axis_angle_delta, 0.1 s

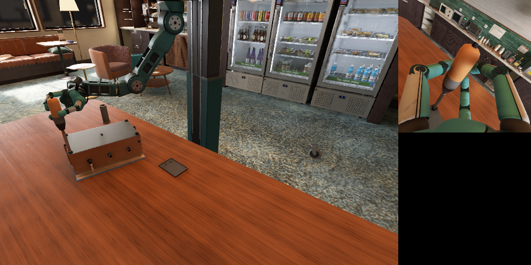R 658 168 294, 68 73 -6, 73 -68 0, 29, tips 0 -34 152, 15 8 148, -16 9 149. Base. Camera 618 1034 616, -49 -71 -50, -83 56 1

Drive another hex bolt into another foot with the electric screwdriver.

position: -0.1 0.1 2.2; rotation: 0.39 -0.92 0.03 0.2; gripper: 1.4; thumb: 0.0 2.7 -1.1; index: -0.8 -1.0 -0.5; middle: 0.9 -1.1 -0.7
base: 0.0 0.0 0.0
